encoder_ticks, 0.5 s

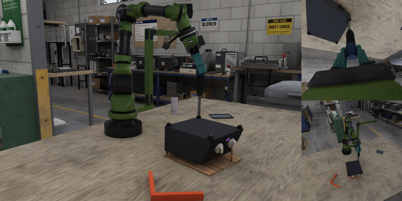R joints 49 -18 42 112 9 76 -70, 345 67 298, 34 22 -91, -54 84 0, 34. Camera 821 -805 378, -62 76 -20, 77 64 0
2605,1846,2522,3327,2148,2914,1248,34

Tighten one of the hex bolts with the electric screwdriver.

2601,1834,2512,3337,2159,2909,1239,1
